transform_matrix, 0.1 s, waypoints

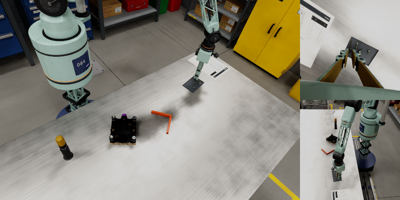R 720 521 50, 0 0 -100, 9 -100 0, 15. Base. Camera 876 -629 1011, -26 59 -76, 86 50 9
matrix: 0.996 0.094 0.001 0.720 0.094 -0.996 0.000 0.521 0.001 0.000 -1.000 0.050; gripper: 0.015
base: 0.000 0.000 0.000

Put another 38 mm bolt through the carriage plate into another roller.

matrix: 0.996 0.086 -0.003 0.719 0.086 -0.996 -0.002 0.520 -0.003 0.002 -1.000 0.040
